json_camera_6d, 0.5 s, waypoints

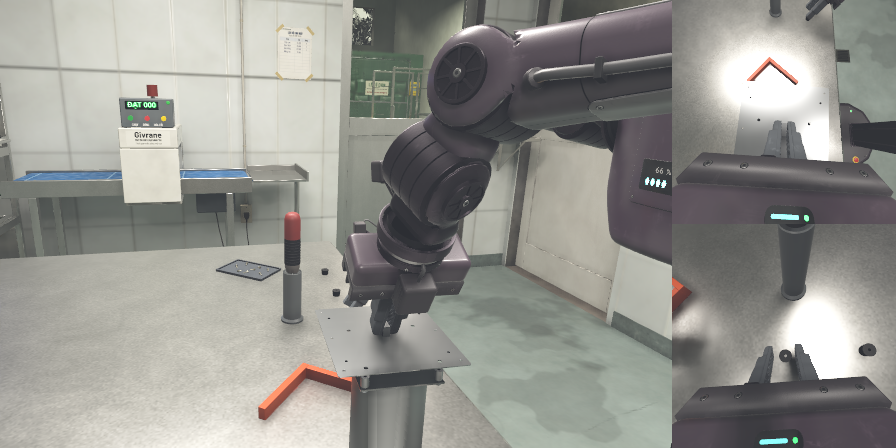R 35 171 975, -57 82 6, -26 -25 93, 30. L 55 108 508, -12 71 69, 98 -3 19, 7. Base. Camera 447, 3 -97 -25
{"right": {"position": [0.035, 0.171, 0.975], "rotation": [-0.777, -0.519, -0.356, -0.262, -0.248, 0.933], "gripper": 0.030}, "left": {"position": [0.055, 0.108, 0.508], "rotation": [-0.157, -0.699, 0.698, 0.981, -0.026, 0.194], "gripper": 0.007}, "base": [0.000, 0.000, 0.000]}

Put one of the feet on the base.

{"right": {"position": [0.032, 0.181, 0.977], "rotation": [-0.771, -0.523, -0.363, -0.271, -0.247, 0.930], "gripper": 0.030}, "left": {"position": [0.055, 0.112, 0.507], "rotation": [-0.156, -0.700, 0.697, 0.981, -0.026, 0.194], "gripper": 0.000}, "base": [0.000, 0.000, 0.000]}
